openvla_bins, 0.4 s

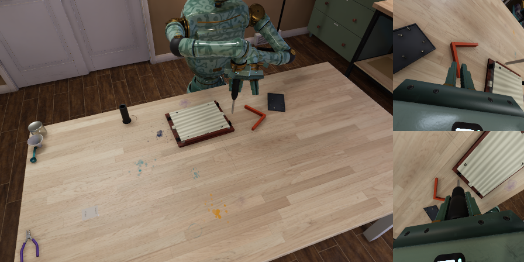R 182 -198 1229, 1 67 74, -98 -14 15, 33. L 324 -210 1439, 12 99 2, -85 11 -51, 11. Base. Camera 1030, -1 -67 -74

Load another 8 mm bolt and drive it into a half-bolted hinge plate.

122 156 143 128 128 128 0 160 124 143 175 49 101 25 128 128 128
